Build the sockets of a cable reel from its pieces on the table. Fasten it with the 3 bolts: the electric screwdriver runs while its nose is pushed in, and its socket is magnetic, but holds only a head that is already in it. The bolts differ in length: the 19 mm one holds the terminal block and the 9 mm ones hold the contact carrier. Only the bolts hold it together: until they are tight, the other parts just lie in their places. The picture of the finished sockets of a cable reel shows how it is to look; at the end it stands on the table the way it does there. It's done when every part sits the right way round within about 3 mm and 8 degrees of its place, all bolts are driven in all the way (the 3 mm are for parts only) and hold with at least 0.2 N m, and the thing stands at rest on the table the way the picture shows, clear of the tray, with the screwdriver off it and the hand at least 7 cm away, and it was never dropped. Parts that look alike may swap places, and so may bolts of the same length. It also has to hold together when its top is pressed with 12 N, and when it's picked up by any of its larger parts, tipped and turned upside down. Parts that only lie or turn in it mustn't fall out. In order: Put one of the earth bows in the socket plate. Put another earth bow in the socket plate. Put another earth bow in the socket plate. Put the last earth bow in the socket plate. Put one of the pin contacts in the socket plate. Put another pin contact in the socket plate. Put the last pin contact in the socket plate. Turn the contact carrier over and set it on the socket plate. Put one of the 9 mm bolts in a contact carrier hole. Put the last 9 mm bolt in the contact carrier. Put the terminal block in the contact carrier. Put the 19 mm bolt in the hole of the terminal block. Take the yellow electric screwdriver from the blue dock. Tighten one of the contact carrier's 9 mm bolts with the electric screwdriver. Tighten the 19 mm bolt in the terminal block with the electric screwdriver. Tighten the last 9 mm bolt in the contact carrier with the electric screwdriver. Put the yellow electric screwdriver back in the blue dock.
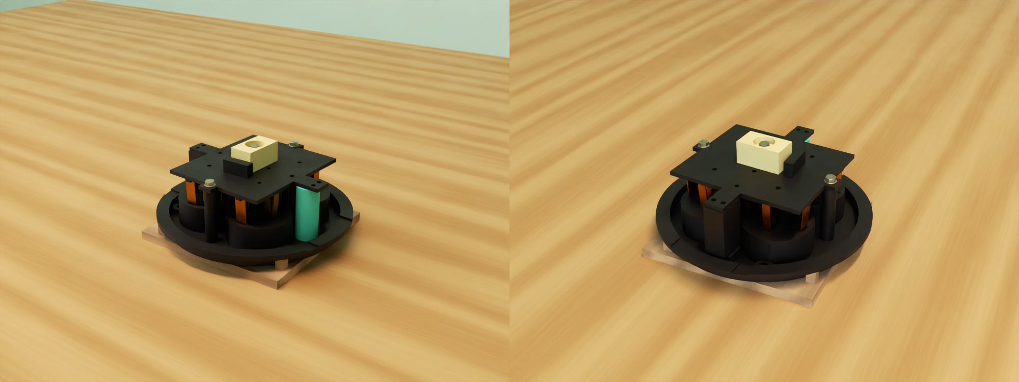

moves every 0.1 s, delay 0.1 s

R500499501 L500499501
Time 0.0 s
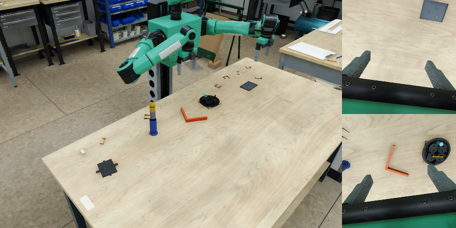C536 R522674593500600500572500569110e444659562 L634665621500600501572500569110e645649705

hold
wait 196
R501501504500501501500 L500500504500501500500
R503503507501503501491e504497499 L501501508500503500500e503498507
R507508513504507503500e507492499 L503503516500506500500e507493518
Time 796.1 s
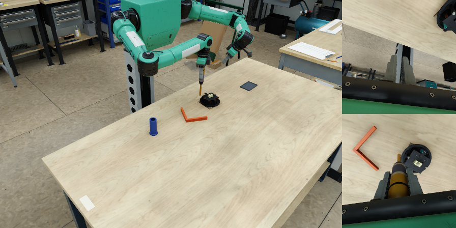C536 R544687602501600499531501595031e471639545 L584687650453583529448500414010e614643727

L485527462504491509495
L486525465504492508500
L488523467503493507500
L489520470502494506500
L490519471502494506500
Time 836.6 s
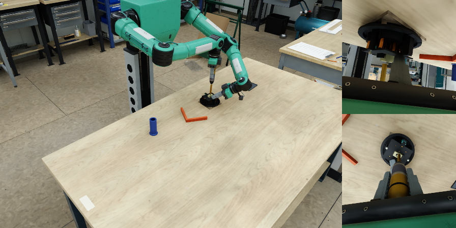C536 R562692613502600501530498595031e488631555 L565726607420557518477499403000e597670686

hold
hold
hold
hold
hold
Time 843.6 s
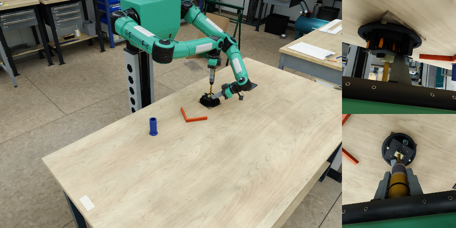C536 R562693613502600500530500595030e489628555 L564726607420557518477499403000e596670686

hold
hold
hold
hold
hold
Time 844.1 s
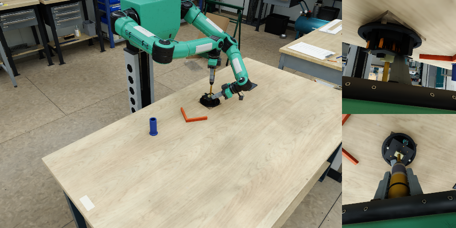C536 R562693613502600500530500595030e489628555 L564726607420557518477499403000e596670686

R499504500
R499505500
hold
hold
hold
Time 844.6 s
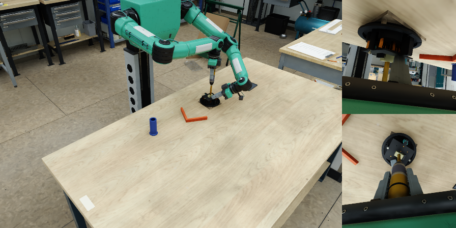C536 R562693613502600500530500595030e489628555 L564726607420557518477499403000e596670686

hold
R499505500
hold
hold
hold
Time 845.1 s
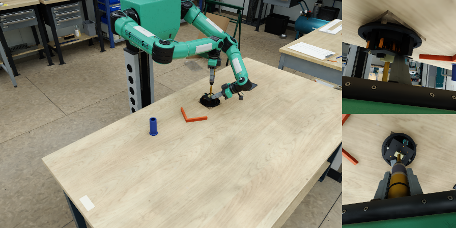C536 R562694613502600500530500595030e489628555 L564726607420557518477499403000e596670686

hold
hold
R499505500
hold
hold
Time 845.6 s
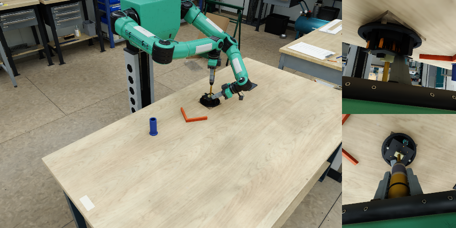C536 R562694613502600500530500595030e489628555 L564726607420557518477499403000e596670686

hold
hold
hold
R499505500
hold
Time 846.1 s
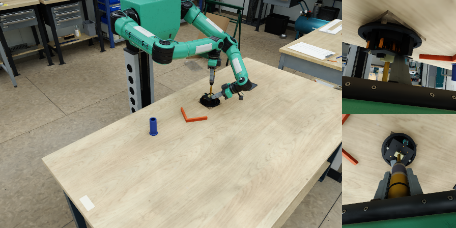C536 R562694613502600500530500595030e489628555 L564726607420557518477499403000e596670686

hold
hold
hold
hold
hold
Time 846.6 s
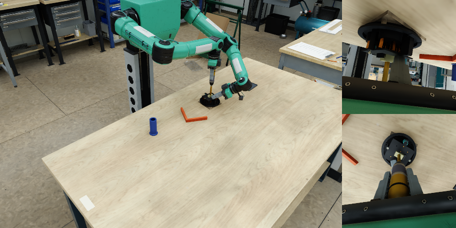C536 R562694613502600500530500595030e489628555 L564726607420557518477499403000e596670686

hold
hold
hold
hold
hold
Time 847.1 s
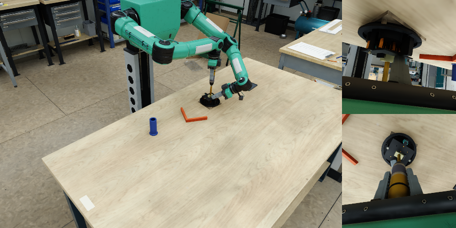C536 R562694613502600500530500595030e489628555 L564726607420557518477499403000e596670686

hold
R499505500
hold
hold
hold
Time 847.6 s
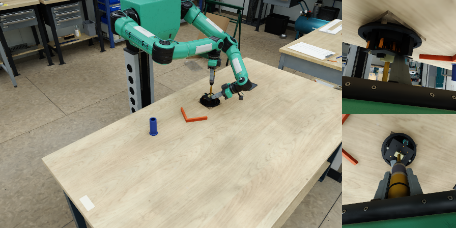C536 R562694613502600500530500595030e489628555 L564726607420557518477499403000e596670686

hold
hold
hold
hold
hold
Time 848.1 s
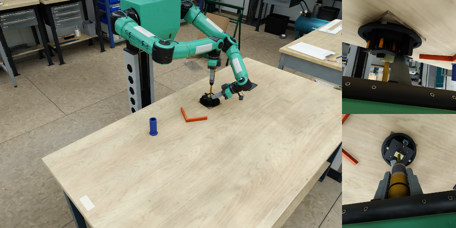C536 R562694613502600500530500595030e489628555 L564726607420557518477499403000e596670686

hold
hold
hold
hold
hold
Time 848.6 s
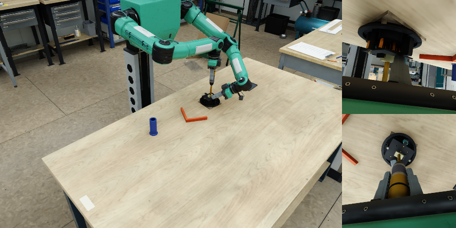C536 R562694613502600500530500595030e489628555 L564726607420557518477499403000e596670686

hold
hold
hold
hold
hold
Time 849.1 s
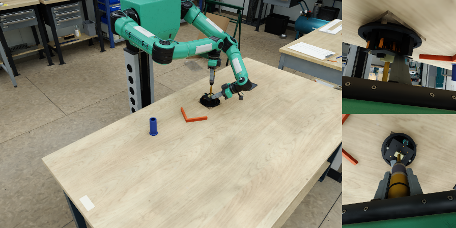C536 R562694613502600500530500595030e489628555 L564726607420557518477499403000e596670686

hold
hold
hold
hold
hold
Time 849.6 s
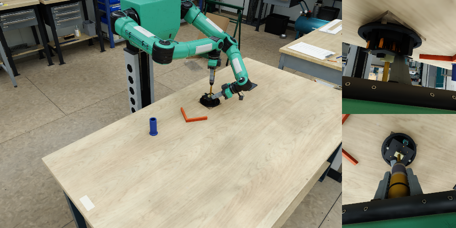C536 R562694613502600500530500595030e489628555 L564726607420557518477499403000e596670686

hold
hold
hold
hold
hold
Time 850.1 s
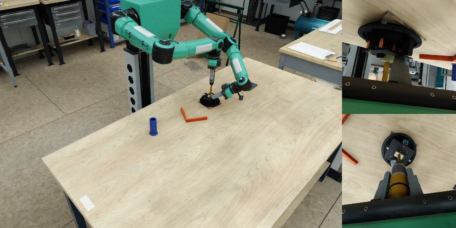C536 R562694613502600500530500595030e489628555 L564726607420557518477499403000e596670686

hold
hold
hold
hold
hold
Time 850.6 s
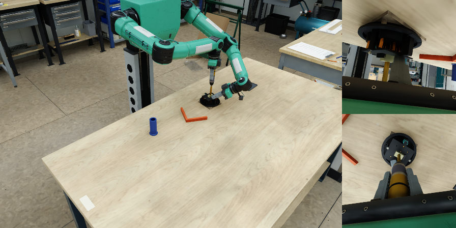C536 R562694613502600500530500595030e489628555 L564726607420557518477499403000e596670686

hold
hold
hold
hold
hold
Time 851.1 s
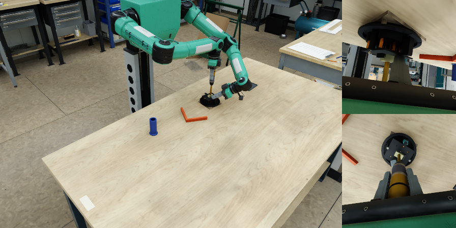C536 R562694613502600500530500595030e489628555 L564726607420557518477499403000e596670686

R499503500
R499502500
R498498500
R498495500
R498493500
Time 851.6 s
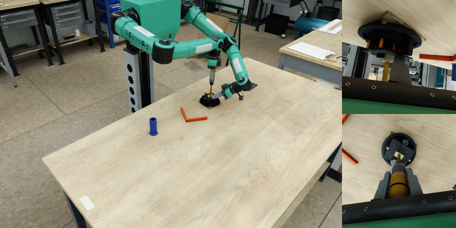C536 R562694613502600500530500595030e489628555 L564726607420557518477499403000e596670686

R499490500
R500487501
R502489502
R506491505
R510493507
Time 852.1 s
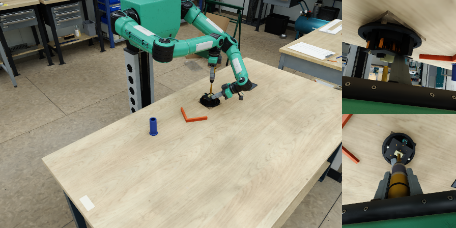C536 R562689613501600500530499595030e489626555 L564726607420557518477500403000e596670686

R513496509
R514499510
R512503508
R509505506
R505507504
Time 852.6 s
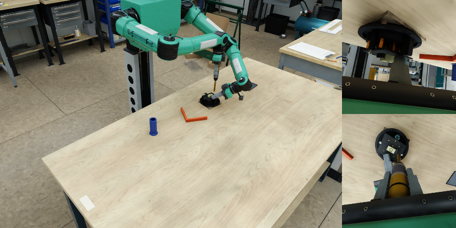C536 R569689617501600500530500595030e495625561 L565726607420557518477499403000e596670686

R503507502
R501506501
R500504501
R499502500
R499501500
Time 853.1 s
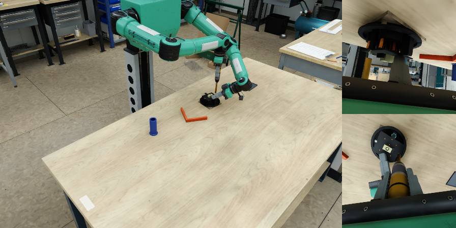C536 R571692619501600500530499595030e497628563 L565726607420557518477499403000e596670686

hold
R499500500
hold
hold
hold
